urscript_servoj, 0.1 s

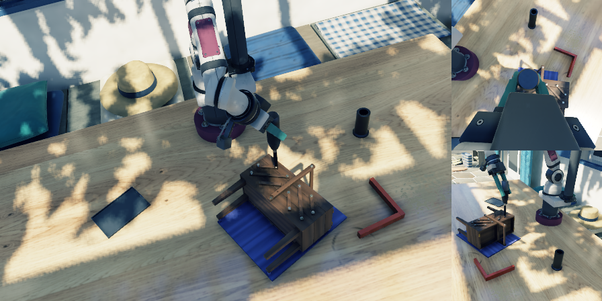R joints 3 19 100 -1 95 -158, 328 92 251, -23 47 -85, 90 44 0, 32. Camera 971 -83 947, -67 5 -74, 24 96 -14
servoj([0.0581, 0.3242, 1.7418, -0.0209, 1.6645, -2.7517])
rq_move(154)

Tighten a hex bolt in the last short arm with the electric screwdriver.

servoj([0.0585, 0.3236, 1.7393, -0.0232, 1.6686, -2.7521])
rq_move(255)
